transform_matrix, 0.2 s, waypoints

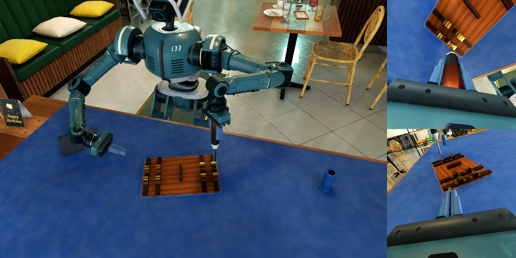R 490 -58 822, -8 95 -30, 100 10 3, 2. L 406 318 949, 0 0 -100, -65 -76 0, 31. Base. Camera 1201 518 1663, -72 -26 -64, -32 95 -3
right matrix: -0.054 0.995 -0.084 0.490 0.299 0.096 0.949 -0.058 0.953 0.026 -0.302 0.822; gripper: 0.002
left matrix: 0.757 -0.654 0.002 0.406 -0.654 -0.757 -0.001 0.318 0.003 0.000 -1.000 0.949; gripper: 0.031
base: 0.000 0.000 0.000

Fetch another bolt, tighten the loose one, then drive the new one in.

right matrix: -0.054 0.995 -0.084 0.490 0.299 0.096 0.950 -0.058 0.953 0.026 -0.302 0.822; gripper: 0.000
left matrix: 0.745 -0.667 0.002 0.395 -0.667 -0.745 -0.001 0.310 0.003 0.000 -1.000 0.944; gripper: 0.000
